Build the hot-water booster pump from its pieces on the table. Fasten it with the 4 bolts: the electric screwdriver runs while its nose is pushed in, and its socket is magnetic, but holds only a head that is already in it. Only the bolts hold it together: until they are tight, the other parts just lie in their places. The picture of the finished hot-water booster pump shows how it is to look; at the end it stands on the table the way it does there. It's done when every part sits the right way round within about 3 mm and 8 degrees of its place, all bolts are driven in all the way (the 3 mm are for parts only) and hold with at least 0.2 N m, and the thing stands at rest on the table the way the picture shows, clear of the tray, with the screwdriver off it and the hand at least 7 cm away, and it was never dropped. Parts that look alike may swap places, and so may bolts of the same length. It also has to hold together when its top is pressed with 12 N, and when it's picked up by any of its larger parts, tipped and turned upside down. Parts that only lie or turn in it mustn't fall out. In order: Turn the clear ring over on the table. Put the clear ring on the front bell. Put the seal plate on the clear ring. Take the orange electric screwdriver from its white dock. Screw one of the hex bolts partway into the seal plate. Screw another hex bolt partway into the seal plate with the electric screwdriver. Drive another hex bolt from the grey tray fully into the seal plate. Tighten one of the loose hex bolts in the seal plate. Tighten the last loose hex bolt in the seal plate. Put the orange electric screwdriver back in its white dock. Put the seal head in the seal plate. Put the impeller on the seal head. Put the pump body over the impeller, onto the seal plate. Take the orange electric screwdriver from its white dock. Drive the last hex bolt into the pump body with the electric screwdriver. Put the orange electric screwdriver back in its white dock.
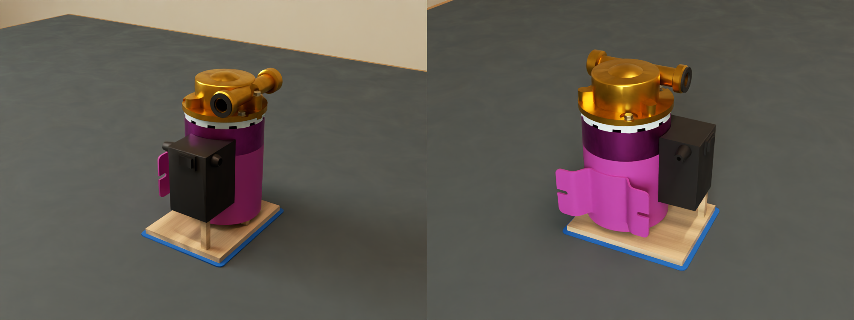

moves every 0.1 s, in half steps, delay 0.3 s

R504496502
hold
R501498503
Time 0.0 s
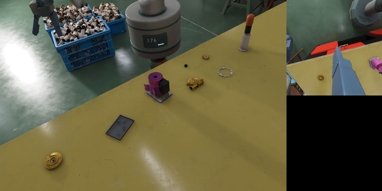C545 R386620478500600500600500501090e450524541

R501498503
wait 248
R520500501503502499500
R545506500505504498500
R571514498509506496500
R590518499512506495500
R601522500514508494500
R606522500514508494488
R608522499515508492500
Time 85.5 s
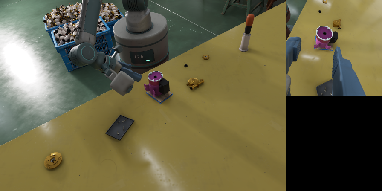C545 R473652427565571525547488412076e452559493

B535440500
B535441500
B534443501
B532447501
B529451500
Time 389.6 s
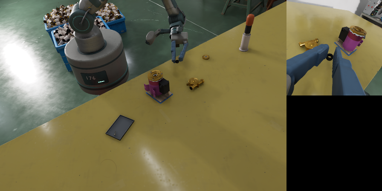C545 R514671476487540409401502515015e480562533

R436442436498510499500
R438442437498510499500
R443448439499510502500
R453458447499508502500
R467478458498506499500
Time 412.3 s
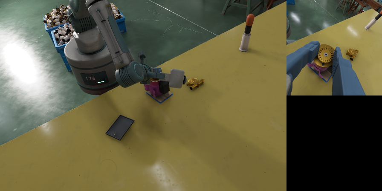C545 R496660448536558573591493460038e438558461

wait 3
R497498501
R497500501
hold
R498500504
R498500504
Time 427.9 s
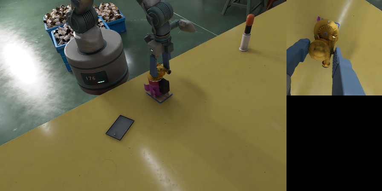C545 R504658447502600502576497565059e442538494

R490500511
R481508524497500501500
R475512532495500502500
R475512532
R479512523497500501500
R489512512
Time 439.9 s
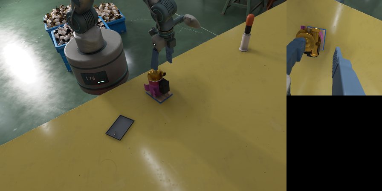C545 R509657460503599513584491553068e443538497

R577484542528526499500
R579486543530526499500
R579488543529526497500
R579490543529528497500
R579490543529528497500
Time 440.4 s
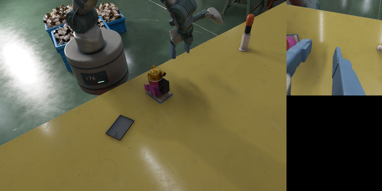C545 R530652471509593536594480528056e454545493

R580494541529526497500
R580496541529526497500
R580500541529528497500
R580500541529528497500
R580504541529528497500
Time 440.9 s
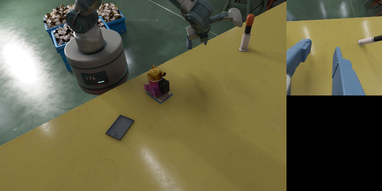C545 R552651482521581555597476498056e464555489

R581508539528528499500
R579512538528528499500
R579514538529528497500
R577518538527528496500
R576522537527528496500
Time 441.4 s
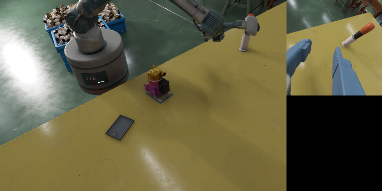C545 R574652493536564567593480469056e474566488

R576526537528528499500
R575528534528528499500
R572526535526528498500
R568522535524526497500
R554514535517520498500
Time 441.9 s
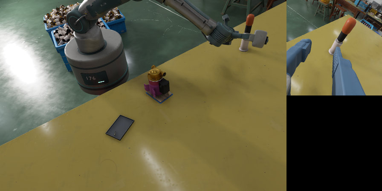C545 R595658503554546571582491443056e484579490

R535508527510510498500
R518500518503504499500
hold
hold
hold
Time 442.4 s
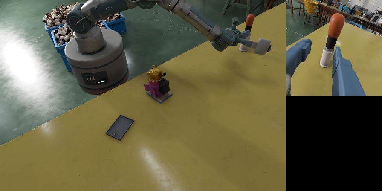C545 R610663511565534568572501431056e491591494

hold
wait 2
R506496510
R518496523
R530498533
R534498538
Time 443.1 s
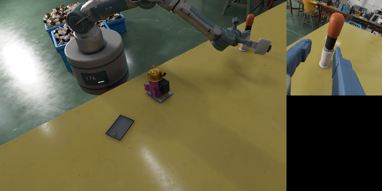C545 R610663511565534567572500430056e491591495

R532498534503502499500
R523496530
R515496519
hold
R498498504
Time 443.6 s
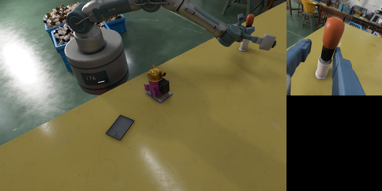C545 R619663519565534568572501430056e494597499

hold
hold
R499496502500500500460
R497496501500500500460
R497498501500500500460
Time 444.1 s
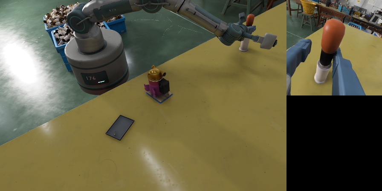C545 R620663521566533567571501430056e495599500

R496498503498500499460
R497498501498500499471
hold
hold
hold
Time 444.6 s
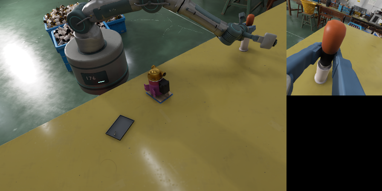C545 R620663521566534567571501430028e495599500

hold
hold
hold
hold
hold
hold
hold
hold
hold
hold
hold
hold
hold
hold
hold
R498496499
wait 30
R498494499
R498474499
R498448499
R497416501
R496398503
R495392502
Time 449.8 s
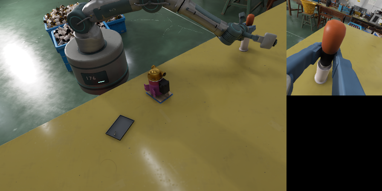C545 R620662521566534567571501430028e495598500

R490400497497498501500
R467434481487492500500
R440470463474486498500
R426494451467482499500
R425504450466478501500
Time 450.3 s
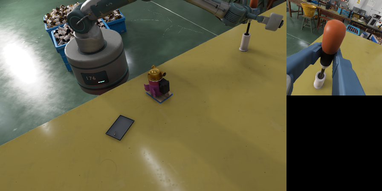C545 R619638520566534567572500430028e490584501

R425508450468478501500
R425510450468478501500
R421510448470476502500
R421510448469474504500
R422510446470474505500
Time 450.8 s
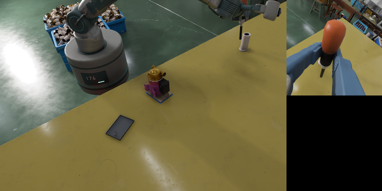C545 R602636508555552565581482445028e481571497

R421512448472472506500
R419512447472472506500
R418512449474470507500
R418508449476470508500
R419510447478468509500
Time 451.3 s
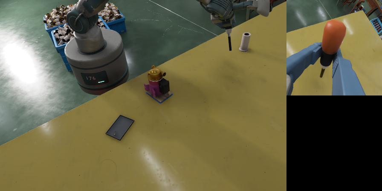C545 R582639494540570559592472472028e474563493

R417510446478468509500
R417510446479468510500
R416508448480468512500
R416508445482466513500
R416508445484466514500
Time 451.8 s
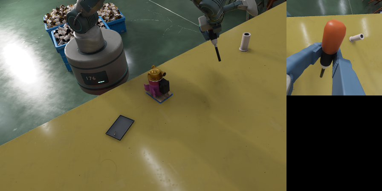C545 R561643479520584550597475504028e468559490

R417508444486466515500
R416508445487466516500
R416508445489464517500
R416508445489466517500
R417506446491466518500
